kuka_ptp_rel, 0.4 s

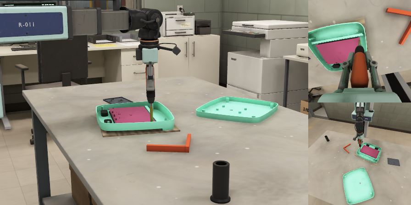R joints -14 89 87 87 2 -87 -145, 667 165 169, 3 6 -100, -35 -93 -6, 30. Torso joints 675. Base. Camera 56 -1239 473, 40 89 -23, 91 -41 -1

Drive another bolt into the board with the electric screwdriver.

PTP_REL {A1 0.48, A2 0.03, A3 -1.9, A4 -1.9, A5 1.03, A6 0.62, A7 -0.49}
GRIP(19.4)
